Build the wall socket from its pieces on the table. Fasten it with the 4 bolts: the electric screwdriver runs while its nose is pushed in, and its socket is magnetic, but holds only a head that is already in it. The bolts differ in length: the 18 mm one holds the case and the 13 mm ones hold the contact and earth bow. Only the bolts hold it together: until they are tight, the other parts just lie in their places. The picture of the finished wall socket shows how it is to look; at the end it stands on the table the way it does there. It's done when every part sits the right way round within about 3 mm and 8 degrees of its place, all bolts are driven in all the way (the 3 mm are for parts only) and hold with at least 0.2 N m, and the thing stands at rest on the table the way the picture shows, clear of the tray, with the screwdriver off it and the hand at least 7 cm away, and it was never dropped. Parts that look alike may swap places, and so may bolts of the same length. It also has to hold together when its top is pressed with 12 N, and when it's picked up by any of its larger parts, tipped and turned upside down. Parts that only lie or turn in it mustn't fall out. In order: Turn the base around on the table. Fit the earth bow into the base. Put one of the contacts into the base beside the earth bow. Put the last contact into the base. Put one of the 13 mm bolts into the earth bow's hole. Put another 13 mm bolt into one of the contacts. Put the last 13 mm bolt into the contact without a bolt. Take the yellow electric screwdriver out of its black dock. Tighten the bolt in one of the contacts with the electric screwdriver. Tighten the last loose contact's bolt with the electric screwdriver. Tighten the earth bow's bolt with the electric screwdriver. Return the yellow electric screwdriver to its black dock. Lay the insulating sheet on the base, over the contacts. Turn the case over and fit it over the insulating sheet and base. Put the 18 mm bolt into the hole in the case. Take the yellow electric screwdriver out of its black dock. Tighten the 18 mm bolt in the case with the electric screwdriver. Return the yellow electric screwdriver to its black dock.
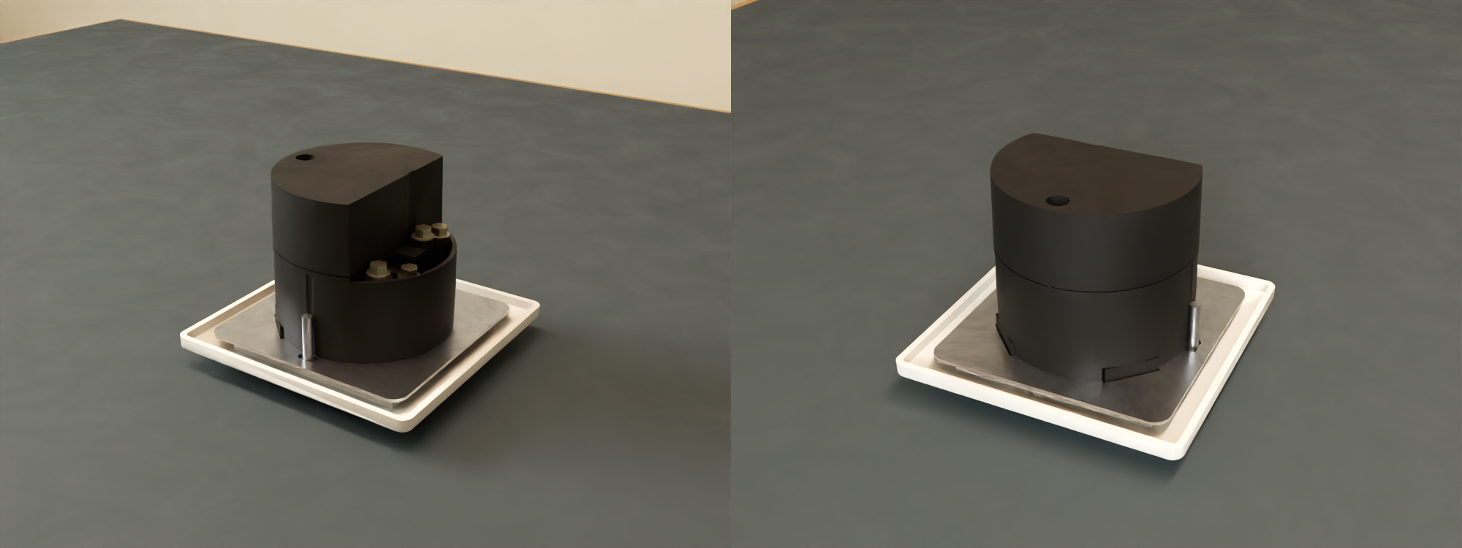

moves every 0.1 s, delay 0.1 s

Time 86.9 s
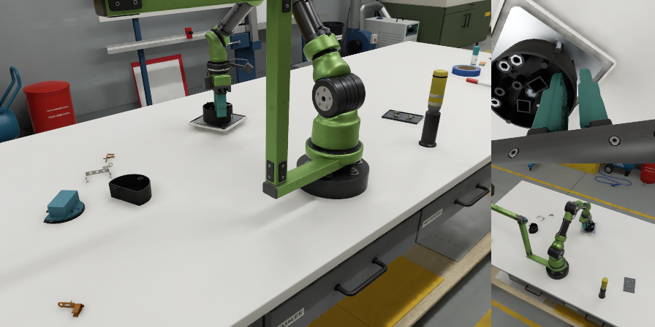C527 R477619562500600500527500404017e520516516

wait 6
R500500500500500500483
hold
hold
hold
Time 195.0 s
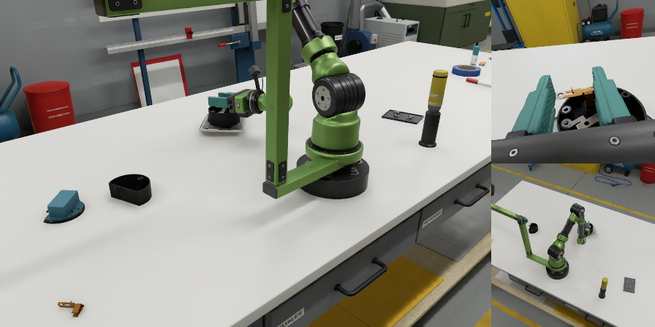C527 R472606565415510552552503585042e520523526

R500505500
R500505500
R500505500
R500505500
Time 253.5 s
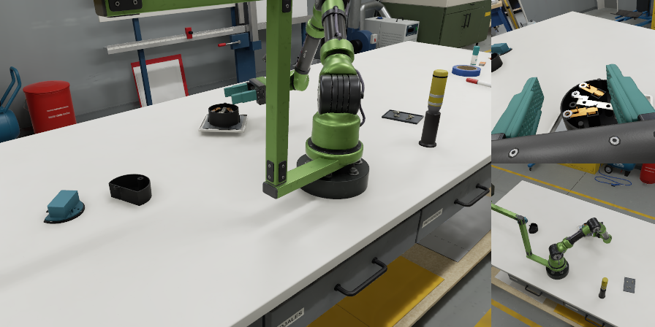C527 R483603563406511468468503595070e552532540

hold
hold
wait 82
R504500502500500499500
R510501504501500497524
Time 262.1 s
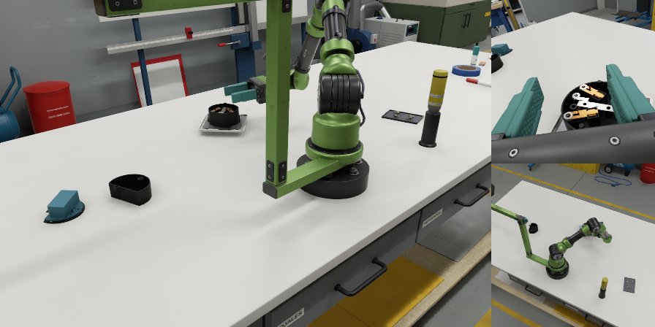C527 R483603563406511468468503595070e552532540

R521501508504501494500
R531502511505501492500
R539503513506501489500
R544504514507501488500
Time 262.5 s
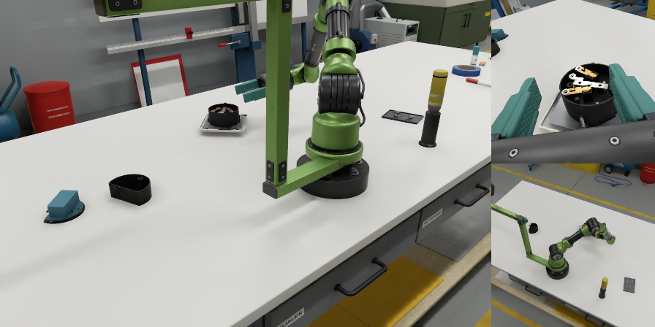C527 R494603567407522470470501595083e554529538

R547503515507500487500
R548503515506501486500
R547504514506501486500
R546505513506501486500
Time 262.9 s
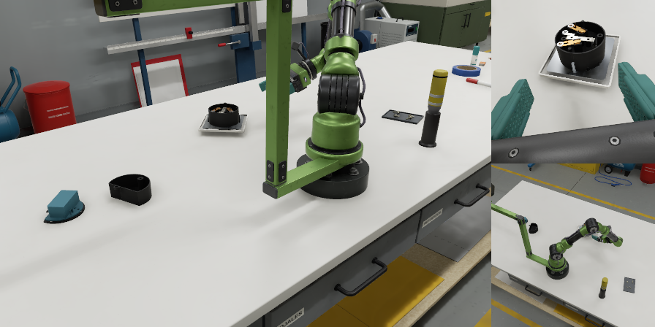C527 R514605573413543475471497596094e559525534

R545504512506501486500e498495495
R545503511505502486500
R545503510505501486500
R545504509505501486500
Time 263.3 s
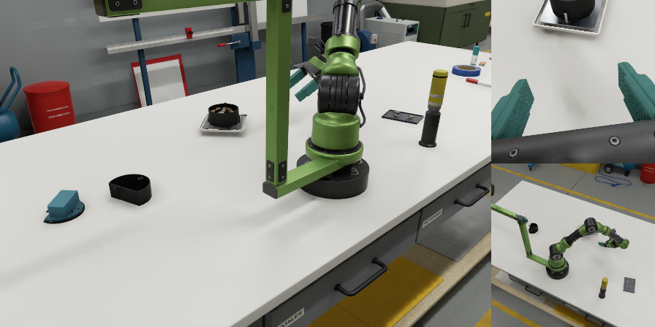C527 R534606579424562481472495596094e559523532

R546504509504502486500
R548503509504502486500e501500499
R547503508504502486500
R545503508503502486500e498502502
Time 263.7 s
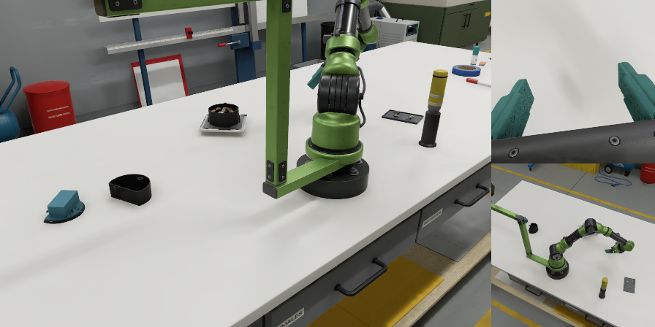C527 R554608583438577487473494596094e561522531

R548503508503502485500
R548503507503502485500
R548504506503503485500
R548504505503503485500
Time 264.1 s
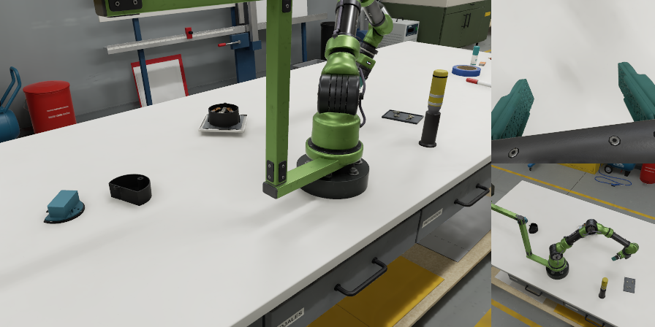C527 R575609586456590493475496597094e562523531

R548504504502502485500
R548504504502502484500
R548503503502503484500
R546503502502503485500
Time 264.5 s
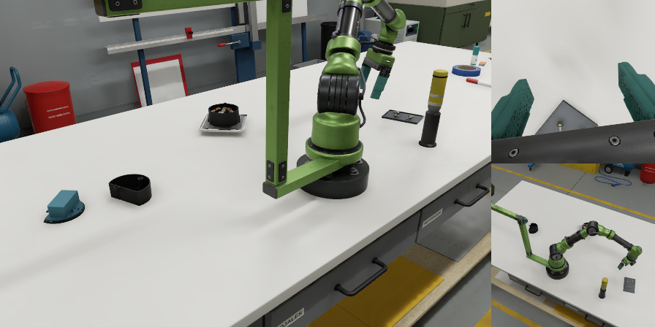C527 R596611588478597497478498598094e564525533

R543503501501502486500
R537502500501502488500
R527501499501502491500
R517500500501501494500
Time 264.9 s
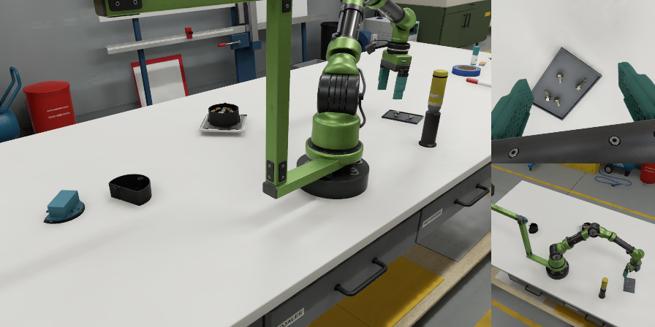C527 R614612588496600499481500598094e566528535

R508500500
hold
hold
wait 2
R500500500
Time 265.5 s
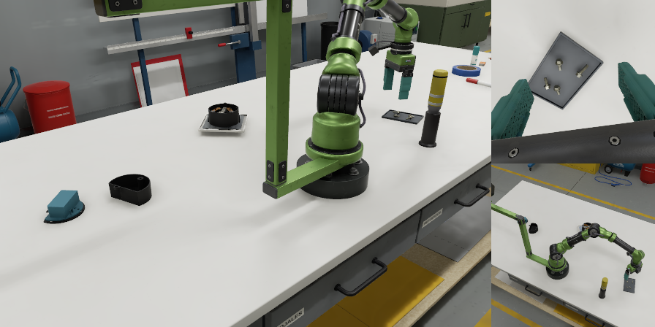C527 R617612588500600500482500598094e566529535

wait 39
R500502499500501501460
R499505497499503503460
R498510493499505506460e503506504
R498515490499507509460
R497516490499507510473e506511506
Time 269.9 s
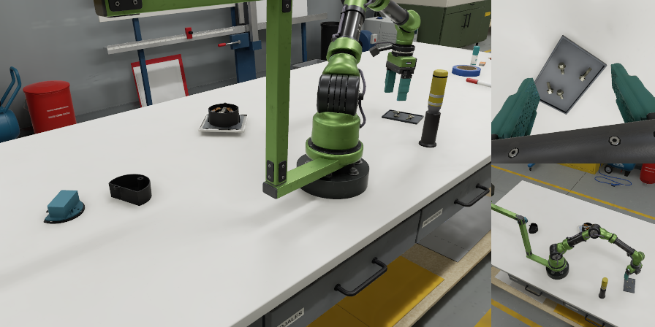C527 R616614586495600499486500599073e567530536

R498513492499506508500
R498508495499504505500
R499504497500502503500e501504502
R500501499500501501500
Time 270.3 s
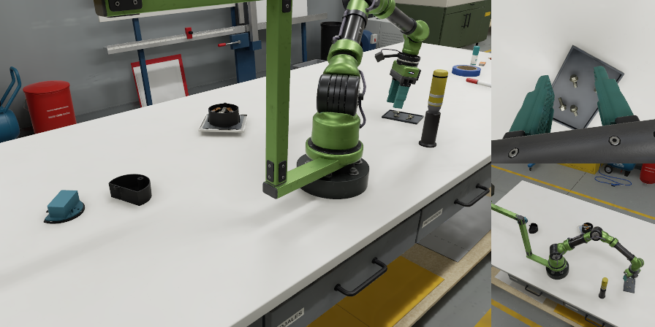C527 R615620583484599499494501600046e570534537

R500500500
hold
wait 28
R500501500500500500468
R499504500
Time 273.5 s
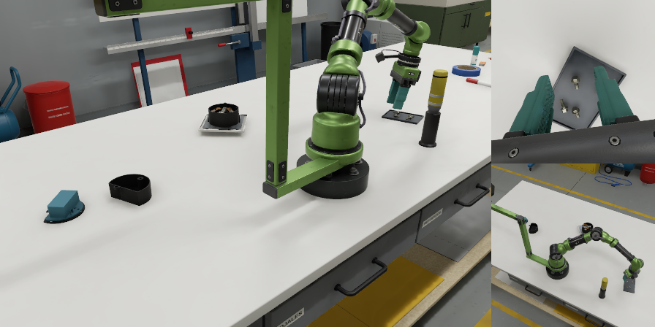C527 R615620583483598499495500600046e569534538

R498508500e495506505
R498512500
R497514500
R498512500
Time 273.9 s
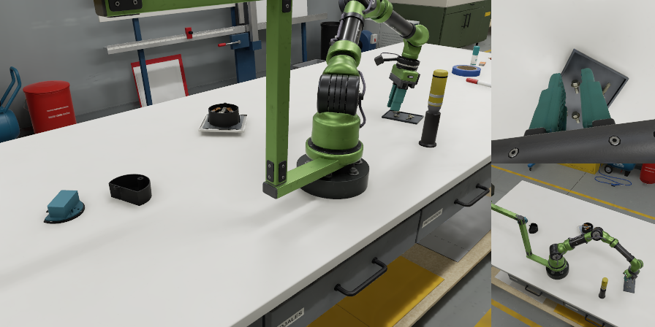C527 R615623583483599499495501600014e568536540

R498510500
R499507500
R499503500
hold
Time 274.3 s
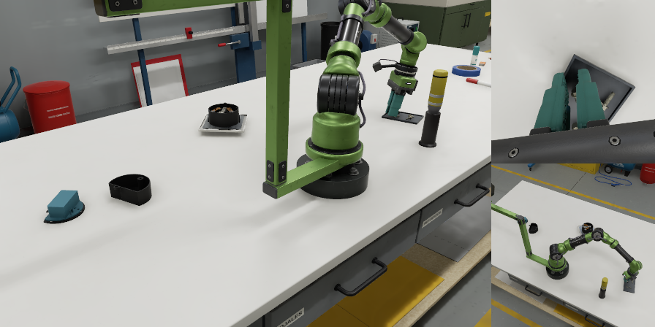C527 R614628583483598499495501600014e568538541

hold
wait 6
R500501500
R500502500
R500503500
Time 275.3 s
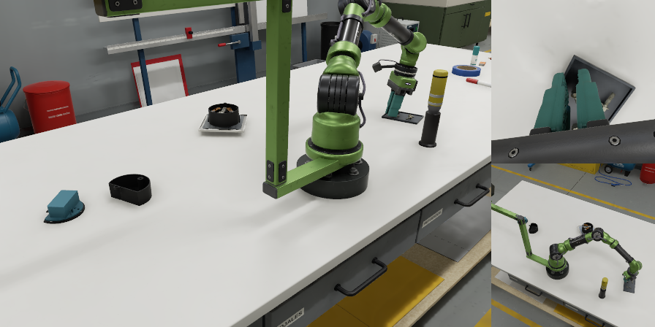C527 R614628583483598499495500600014e568538541

hold
R500502500
R500502500
R499503499
R499504499
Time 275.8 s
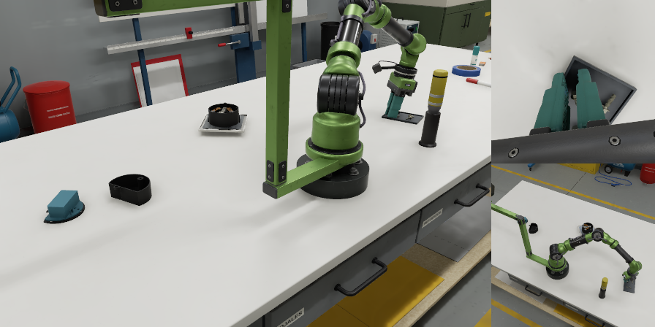C527 R614629583483598499495501600014e568538541

R500500500
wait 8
R500500500500500500486
hold
hold
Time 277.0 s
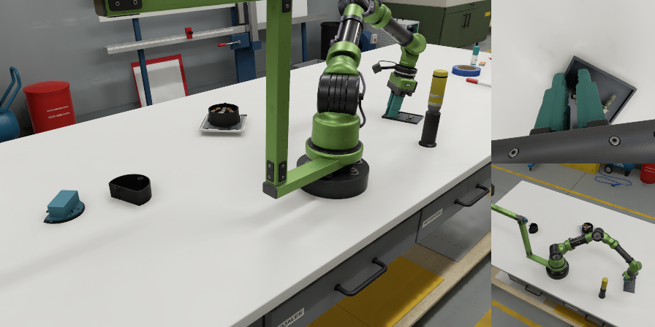C527 R614629583483598499495501600014e568538541

hold
hold
R500499500
R501497500
R502493500
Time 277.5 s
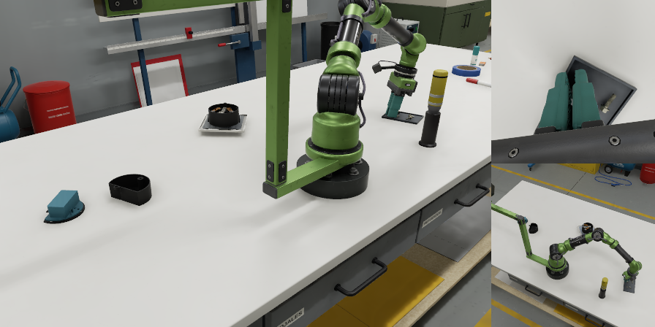C527 R614629583483598499495501600008e568538541

R503488500
R502488500
R501492500
hold
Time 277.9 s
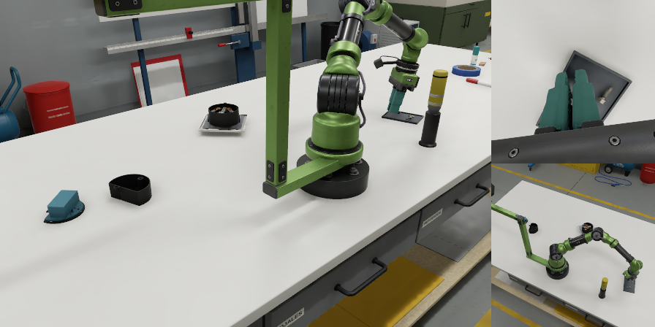C527 R615624583483598499495500600008e568536540

R500499500
hold
hold
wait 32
R497497500499497500500
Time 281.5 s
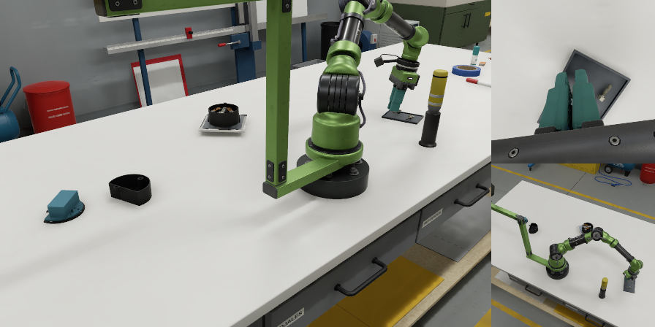C527 R615624583483598499495501600008e568536540

R492494500497494499500
R483489501493489499500
R475484501489484499500
R466482500486478498500
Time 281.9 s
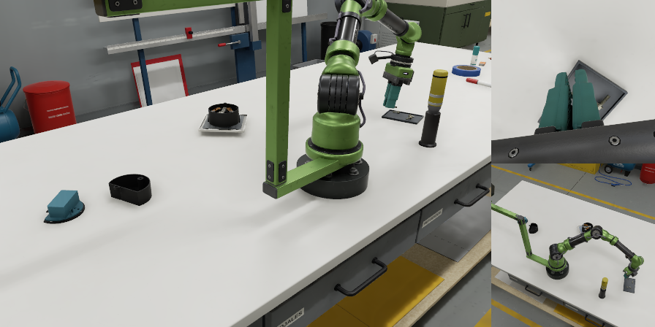C527 R610620583485598489483508598008e566535540

R459481499484473497500
R457483499483470497500
R457485499482470497500
R456487499482469496500
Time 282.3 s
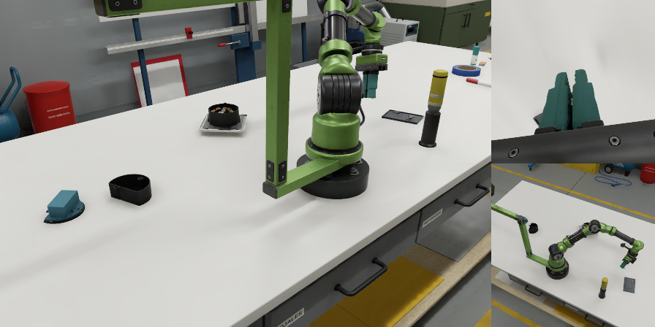C527 R592612582499593463447531579008e554534541

R455488498482468496500
R456488497483468495500
R457489496483469495500
R456490495483469494500
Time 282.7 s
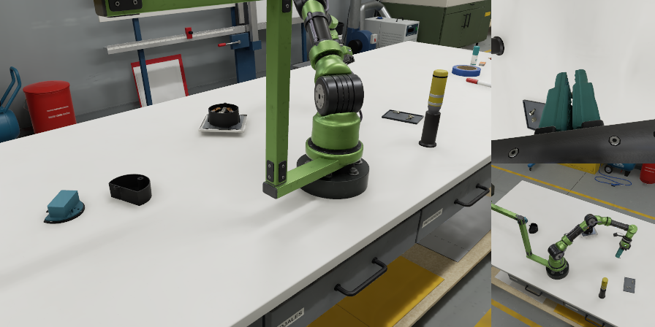C527 R573607581528580447422551536008e538535542

R455490495484467493500
R455490495484466493500
R456490495484467492500
R457492495485467492500
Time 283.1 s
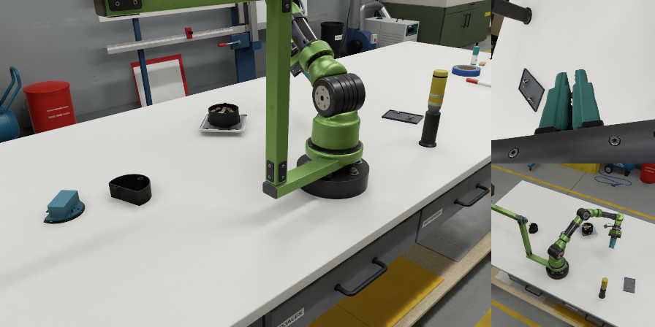C527 R554602579562562452423562482008e520535537

R458493495486468492500
R459494494486468491500
R458495494487467490500
R458495493488468490500
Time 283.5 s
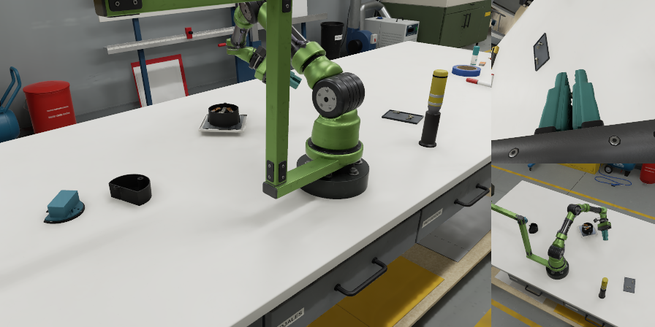C527 R536599576587544478453561437008e505535526

R460496493489469490500
R461497493489468489500
R460498492490467489500
R459498491491467489500
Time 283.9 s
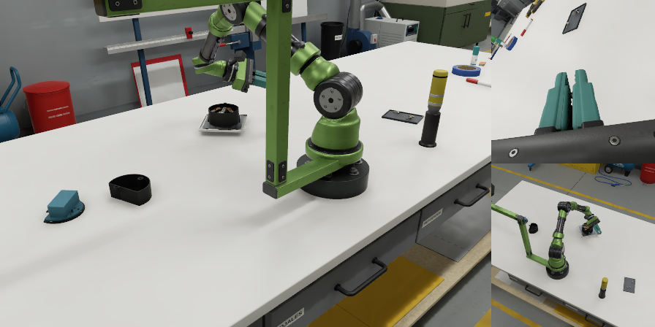C527 R518597573594529517500552415008e494533512

R459499491492467488500
R460500491492468488500
R461500491493469488500
R462501490495468488500
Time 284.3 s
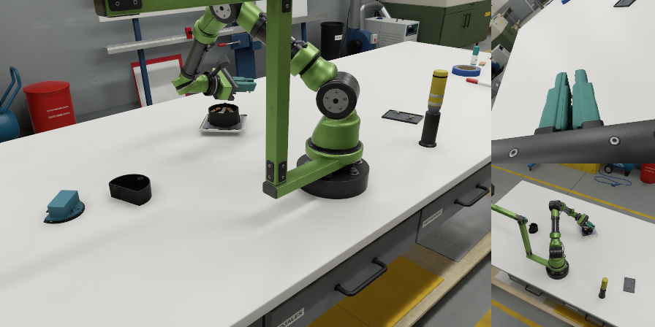C527 R500597569579518558550537421008e489530498

R463502489496468488500
R464502489496469489500
R464503489496469489500
R464505489498468489500
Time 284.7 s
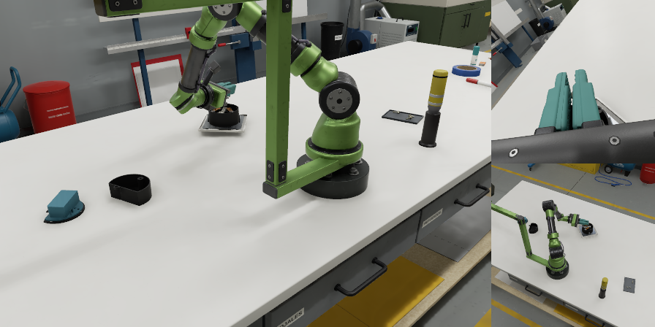C527 R484598565546511588586521453008e489527487

R465507489499468489500
R468509489499471490500
R472510490499475492500
R479508493500481494500
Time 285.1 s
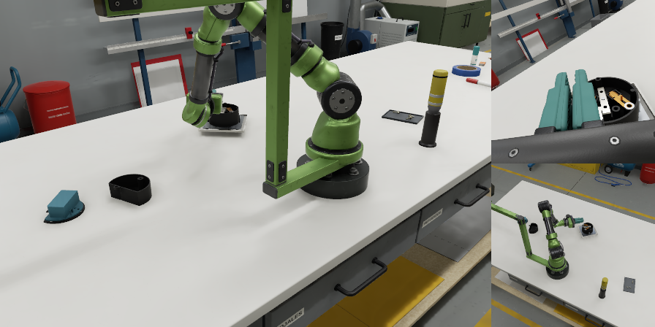C527 R469601560504509600600505496008e489525480

R487506496500487496500
R493503498500493498500
R498501499
hold
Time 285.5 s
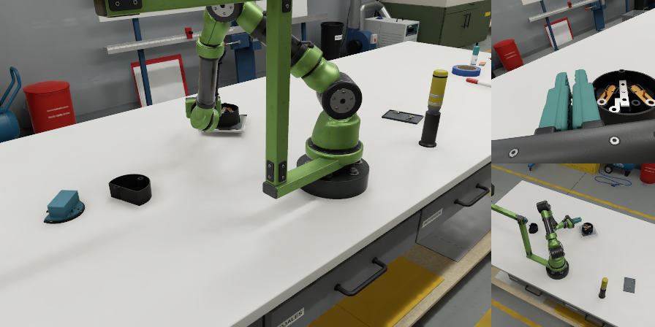C527 R464603558488509599599500512008e488526478

hold
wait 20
R502500500
R505500501
R510500502e502498505
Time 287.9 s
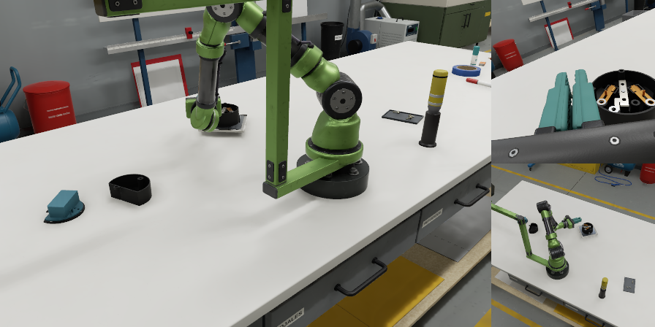C527 R465603558488509599599500512008e488526478

R518501504
R521502504
R518504504501501500500
R512506503
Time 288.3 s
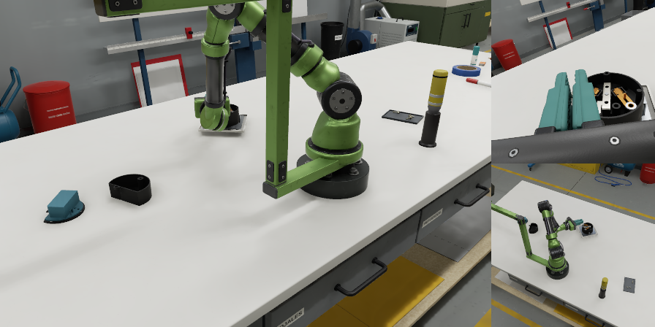C527 R471604559488509599599500512008e489525479

R506507502
R502507501
R500506500
hold
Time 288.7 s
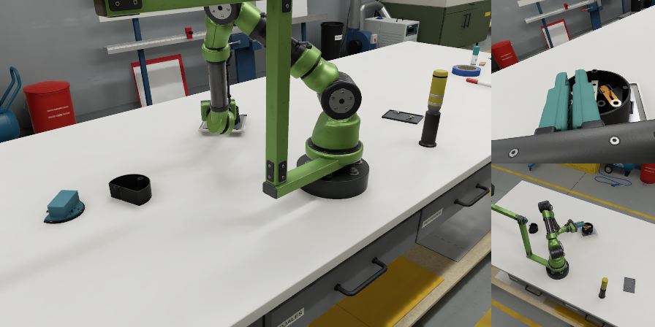C527 R475607560489508599599500511008e487528480

R500501500
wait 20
R500501499
R500502499
R499503500
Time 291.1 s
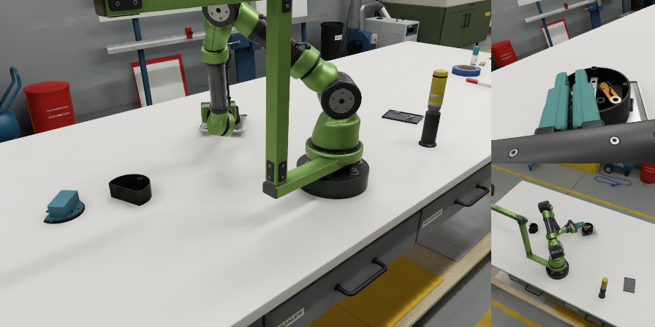C527 R475608560489509599599500511008e486529480

R499503500
R500503500
R500504500
R500500500
